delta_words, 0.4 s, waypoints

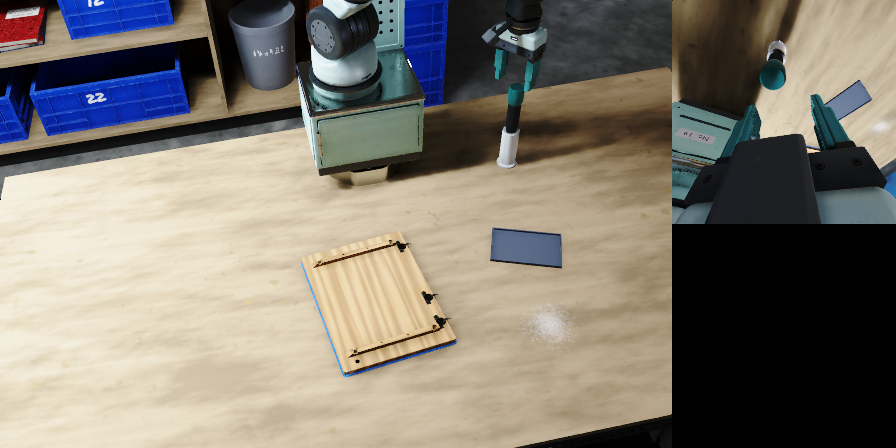R 329 910 1313, 0 100 -1, 71 -1 -70, 64. Camera 1173, -5 71 70, 100 6 0

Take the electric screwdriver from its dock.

R right 20 up 2 away 32 tipaway 0
